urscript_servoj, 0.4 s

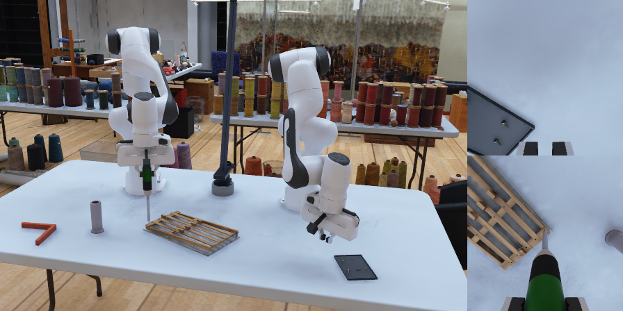R joints 35 -12 -9 149 -3 43 -175, 444 -175 227, 0 0 -100, 39 -92 0, 32. L joints 28 20 -38 141 33 30 109, 508 469 84, -3 -7 -100, -52 -85 8, 12. Camera 1976 465 808, -93 -20 -30, -21 98 2
servoj([0.6110, -0.2074, -0.1635, 2.5999, -0.0513, 0.7471, -3.0564]) # right
rq_move(152) # right
servoj([0.4850, 0.3433, -0.6675, 2.4614, 0.5725, 0.5265, 1.9107]) # left
rq_move(218) # left

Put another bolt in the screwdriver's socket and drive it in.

servoj([0.6112, -0.2093, -0.1637, 2.5990, -0.0508, 0.7497, -3.0578]) # right
rq_move(254) # right
servoj([0.3638, 0.4383, -0.6303, 2.4442, 0.6641, 0.4159, 1.8216]) # left
